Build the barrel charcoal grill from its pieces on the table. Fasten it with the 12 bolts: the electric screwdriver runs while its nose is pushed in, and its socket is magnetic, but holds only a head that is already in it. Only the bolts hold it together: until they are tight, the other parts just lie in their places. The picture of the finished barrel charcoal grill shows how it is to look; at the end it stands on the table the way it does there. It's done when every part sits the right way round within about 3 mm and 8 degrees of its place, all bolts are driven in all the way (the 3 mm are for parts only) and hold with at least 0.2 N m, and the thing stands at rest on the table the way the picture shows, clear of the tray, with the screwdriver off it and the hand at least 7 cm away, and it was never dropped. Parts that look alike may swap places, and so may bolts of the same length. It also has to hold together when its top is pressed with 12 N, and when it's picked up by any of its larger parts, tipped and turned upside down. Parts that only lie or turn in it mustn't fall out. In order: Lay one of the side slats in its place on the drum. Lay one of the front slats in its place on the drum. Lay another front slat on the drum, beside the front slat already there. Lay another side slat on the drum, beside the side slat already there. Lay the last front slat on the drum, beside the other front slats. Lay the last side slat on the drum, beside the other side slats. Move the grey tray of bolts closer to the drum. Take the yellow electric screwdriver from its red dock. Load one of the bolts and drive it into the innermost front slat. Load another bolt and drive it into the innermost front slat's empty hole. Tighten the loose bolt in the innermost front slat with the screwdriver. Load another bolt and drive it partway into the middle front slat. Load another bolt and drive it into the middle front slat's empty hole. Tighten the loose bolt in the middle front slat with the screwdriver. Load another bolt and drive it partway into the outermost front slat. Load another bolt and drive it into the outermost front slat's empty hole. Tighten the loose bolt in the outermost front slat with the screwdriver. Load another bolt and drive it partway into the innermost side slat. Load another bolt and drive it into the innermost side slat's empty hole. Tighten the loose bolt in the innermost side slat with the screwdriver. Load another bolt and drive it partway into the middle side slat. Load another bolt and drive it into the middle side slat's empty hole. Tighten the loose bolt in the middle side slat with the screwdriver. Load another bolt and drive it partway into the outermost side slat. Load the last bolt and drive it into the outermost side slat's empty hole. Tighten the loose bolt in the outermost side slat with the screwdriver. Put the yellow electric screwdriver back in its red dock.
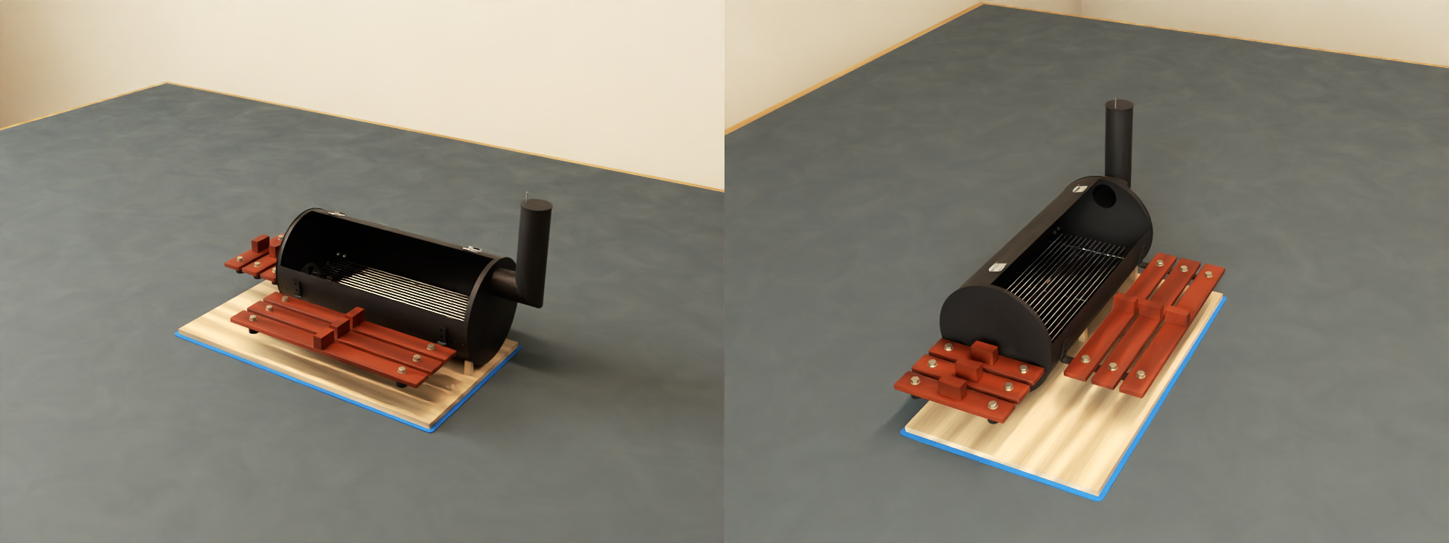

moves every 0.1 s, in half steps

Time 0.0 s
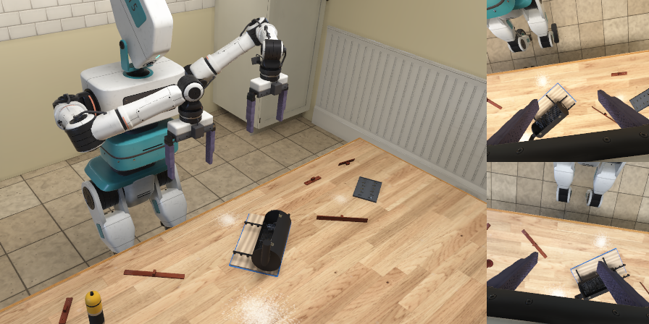C534 R473701531500600500576500565128e406658506 L530690588500600500575500566128e524633662

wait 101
L502500500
L506502497498500498500
L512502497494498497500
L515502494492498497500
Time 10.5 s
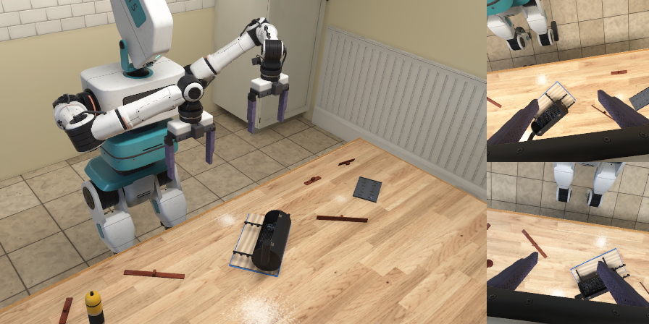C534 R473701531500600500576500565128e406658506 L531690588501600499575500566128e525633663

L519502494489498495500e496500517
L525502491487496493500
L531502488483496492500e497504527
L535502488481496492500
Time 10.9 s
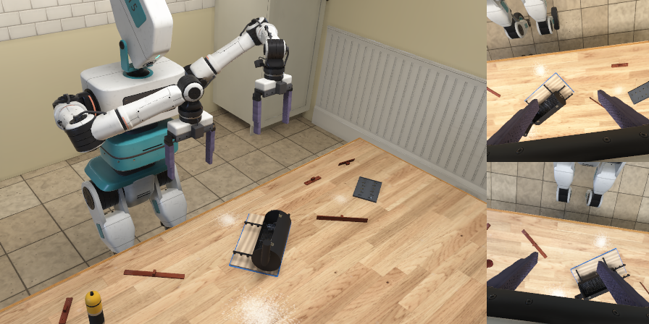C534 R473701531500600500576500565128e406658506 L536691586505599490573504568128e524634667

L539500485479496490500e498508532
L540500483476498489500
L542498483474498487500e494514537
L546496482472498487500e493514539
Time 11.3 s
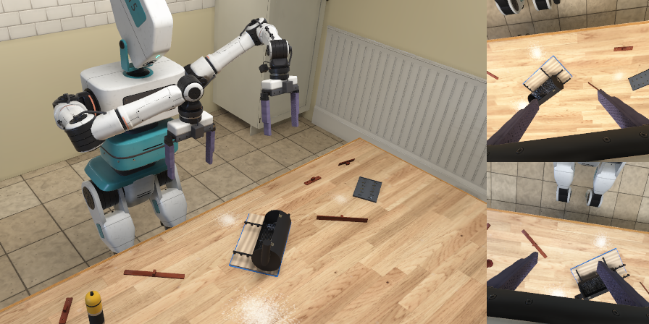C534 R473701531500600500576500565128e406658506 L544691583512596473573510568128e524637675

L546490482470498485500
L544488479468500484500e497524543
L542486477466502484500e493524541
L539480475466504484500e495530541
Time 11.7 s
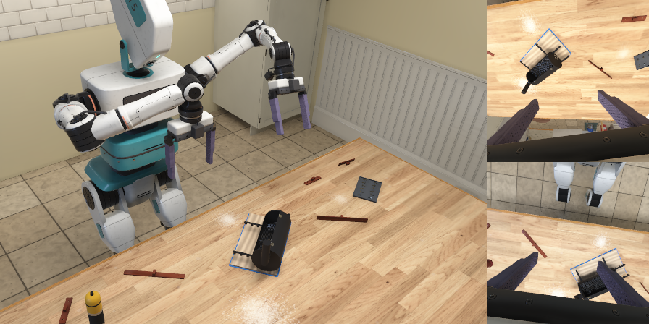C534 R473701531500600500576500565128e406658506 L555689578524583449574518564128e523642684

L533476472464506482500e499538540
L527472471461508480500e499542540
L518466468461512476500e499546538
L512460466462520466500e498548532
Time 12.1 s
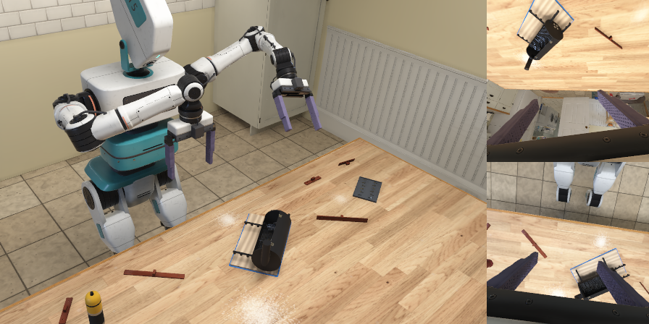C534 R473701531500600500576500565128e406658506 L561683571530561426582524553128e522651692

L506454465468528447500e499546528
L500450468479532428500
L495454472492534412500e503528512
L487460475500534403500
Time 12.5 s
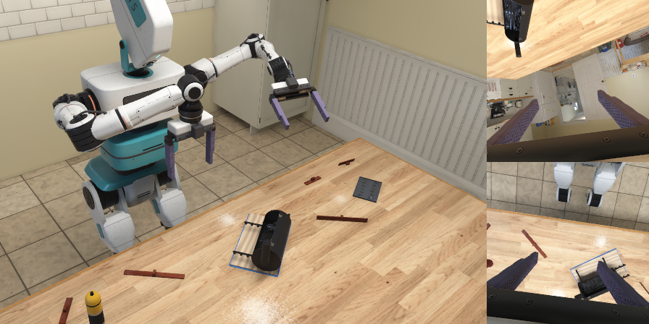C534 R473701531500600500576500565128e406658506 L562674565533534412594492532128e523659697

L477464479506532399500
L467468480507530394500
L453470481507532390500
L444474485505532389500
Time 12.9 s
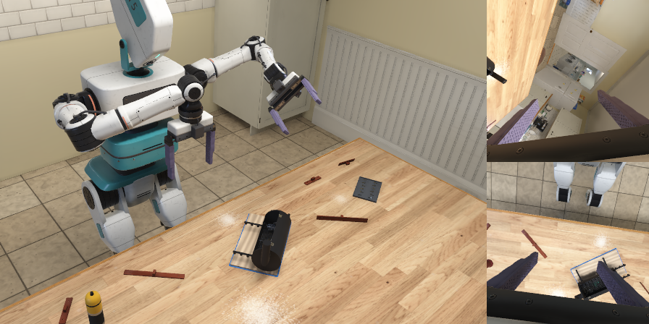C534 R473701531500600500576500565128e406658506 L555666560526511404556417506128e523661697

L441470491499532389500
L450460504492528396500
L470452516484520415500
L485452522480516436500
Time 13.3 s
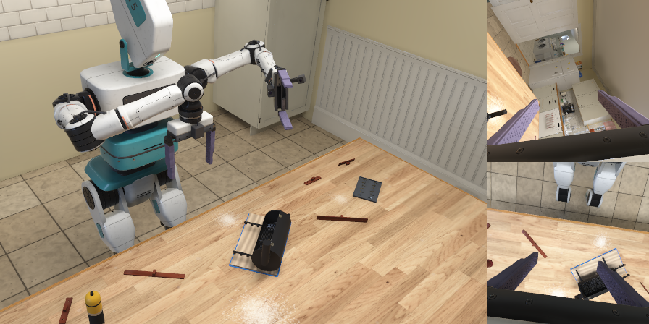C534 R473701531500600500576500565128e406658506 L545657560507492401483402507128e523668700

L488458522482514448500
L482468518482514450500e506536497
L475478513484514450500
L469488510486516449500
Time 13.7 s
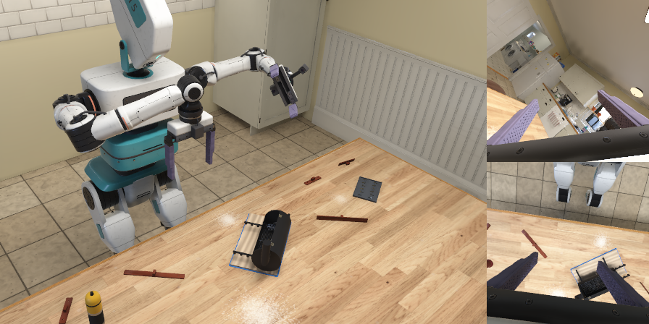C534 R473701531500600500576500565128e406659506 L541650564490479403447418523128e524675699

L463494507488518449500e514532482
L458506503490518449500e515526478
Re500504500 L454516500490520447500e517520476
L451526498492520447500
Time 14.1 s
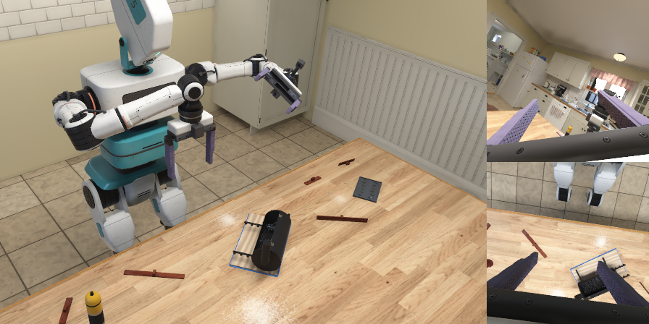C534 R473701531500600500576500565128e406658506 L532651565470479407426444537128e527681695

L445528496492524436500e522510467
L449534496495524440500e522498465
L453544498498524446500e520496465
L459550497500524448500e520494465
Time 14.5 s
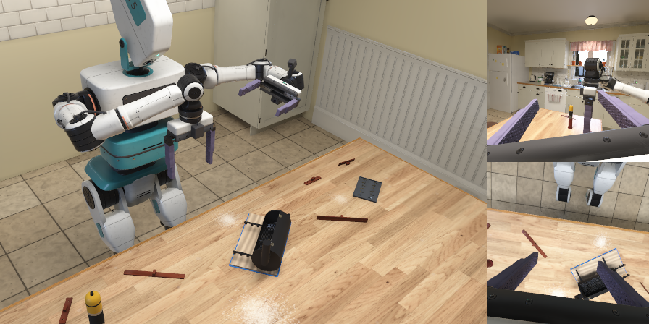C534 R473701531500600500576500565128e406658506 L521658564446494416417484554128e531682688

L466554498502524447500e518488466
L472556501504524445500e516482466
Re500504502 L481558506506524447500e514478468
L491560509508524449500e512474468
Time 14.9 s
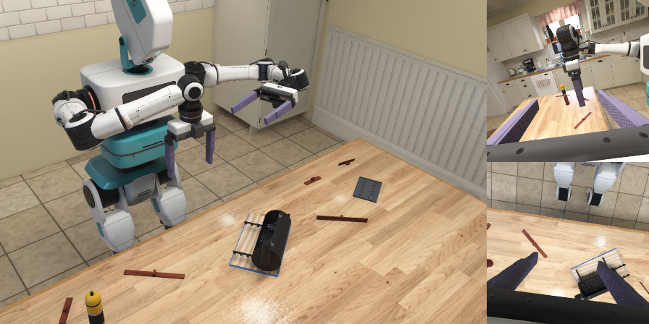C534 R473701531500600499576500565128e406658506 L514671564434520427429515568128e535678681

L501556512510524448500e510472469
Re500502504 L508554517510524450500e509464473
L517554520512522452500e505464477
L527544525514520452500e501464478
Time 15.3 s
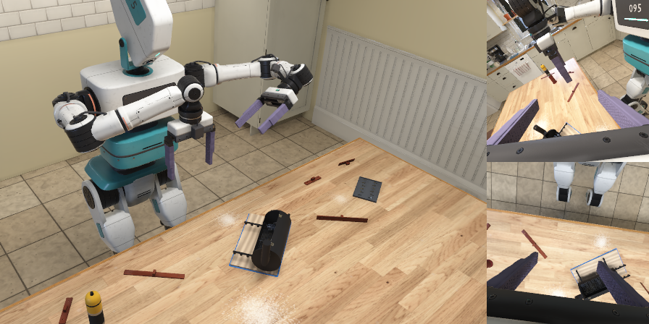C534 R473701531500600500576501565128e406659506 L516683567436550442451532581128e537672675

Re498498504 L534538528515518454500e500460480
L542532533517516458500e498462484
L546524535517516460500e496458484
L549518538518514462500e495458489
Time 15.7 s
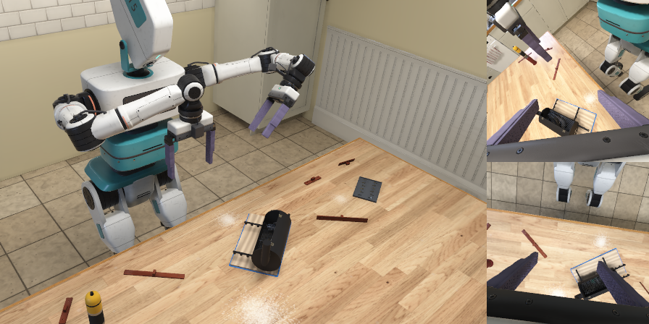C534 R473701531500600500576500565128e406658506 L525690574450575457475535590128e536663671

L551512540520510463500
L551504542520510467500e493462491
L552498544520508469500e489460495
L550492544519506472500e488462497
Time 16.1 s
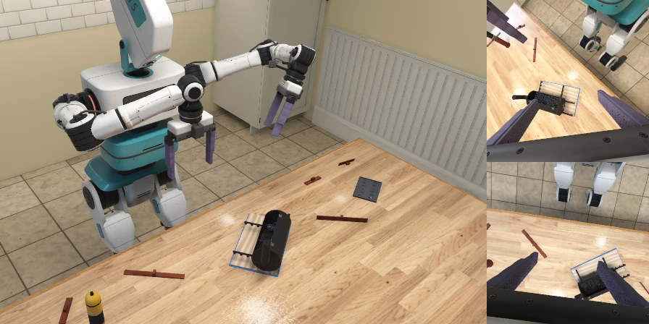C534 R473701531500600500576500565128e406658506 L536691584469591473490525596128e535655669

L548490545517504474500
L544486545517504478500e488470499
L539482544518502480500
L537480540516502482500e488472499
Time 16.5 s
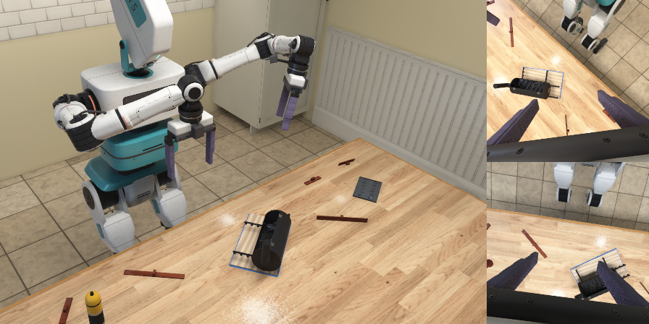C534 R473701531500600500576500565128e406658506 L546688594485598486496514599128e532649670

L533482536514500484500
L526482533512500486500e490480503
L522484530511500489500
L519484526509500491500
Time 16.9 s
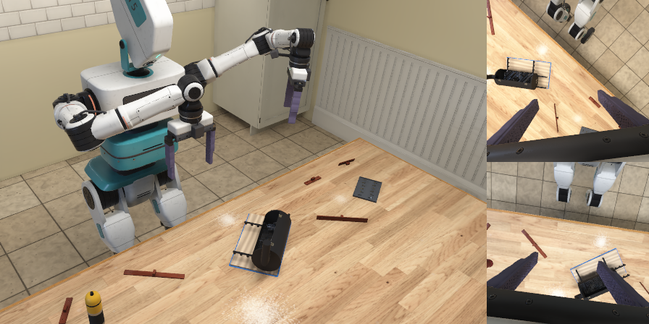C534 R473701531500600500576500565128e406658506 L552684601495600495497505600128e530644670

L515486522507498491500e490486501
L510490517505498493500
L507492509503500496500
L505496505
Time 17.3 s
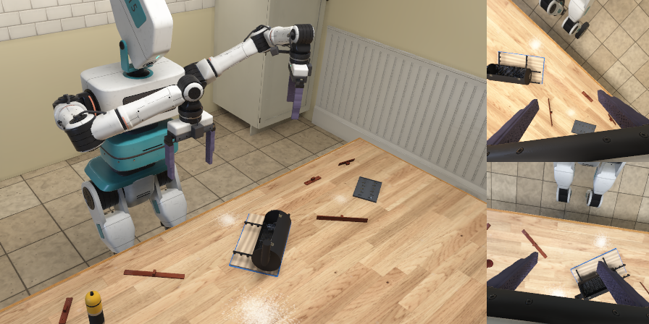C534 R473701531500600500576500565128e406658506 L554682605500600499497501600128e529642670

hold
hold
hold
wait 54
R502500502 L500500502 B500500504
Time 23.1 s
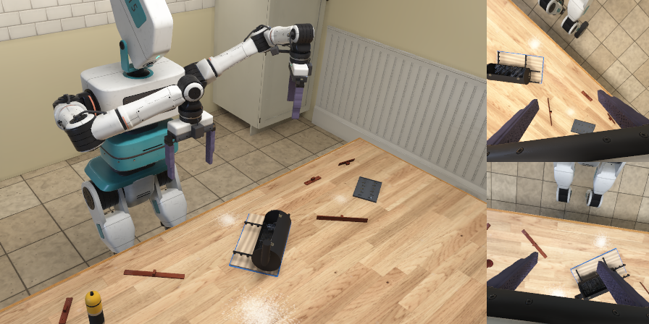C534 R473701531500600500576500565128e406658506 L554682605500600499496501600128e529642670

R507500505500498500500 L501500510500498500500 B500500510
R513500509500496500500 L502500520500496500500 B500500517
R516500512500494500500 L503500528500494500500 B500500523
R516500514500494500500 L501502528500494500500 B500500530
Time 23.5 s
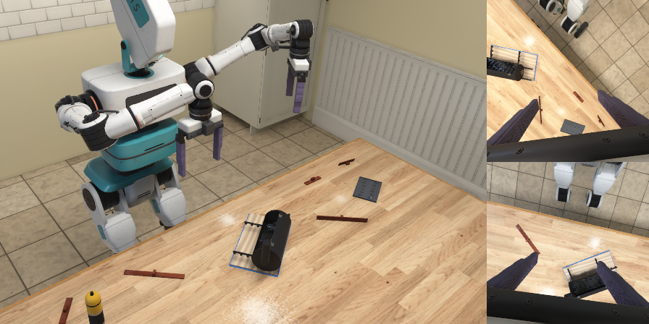C534 R481701537500600500570500571128e414658508 L555682618500600499487501599128e526644679

R516500514500494500500 L499502528500494500500 B500500536
R516500514 L499500528 B500500541
R514500514500496500500 L499500526500496502500 B500500546
R514500512500494500500 L497498525500494502500 B500500551
